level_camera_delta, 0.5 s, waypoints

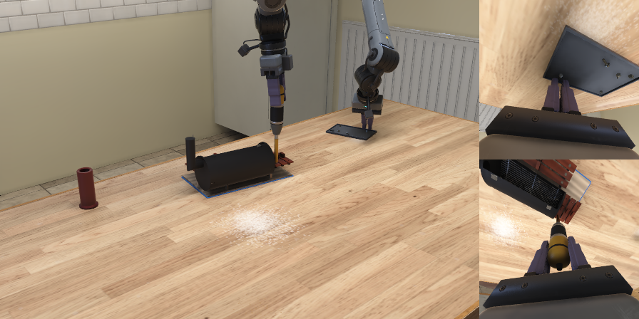R 98 415 1438, 11 99 -4, 34 0 94, 35. L 434 621 1827, 15 90 42, -94 1 33, 8. Base. Camera 647, 0 38 93, 100 1 0

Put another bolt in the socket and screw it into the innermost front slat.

R501500497500500500465 L500508500500500500492 B500500500
